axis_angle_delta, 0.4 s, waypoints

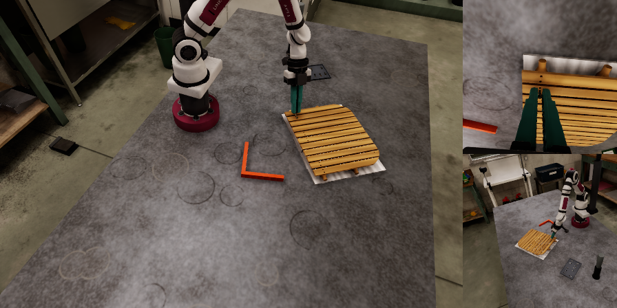R 340 111 59, 22 -31 -93, 82 57 0, 6. Camera 403 -648 745, -23 56 -79, 93 38 0

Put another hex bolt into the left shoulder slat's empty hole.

position: 0.1 -0.1 -0.4; gripper: 0.5
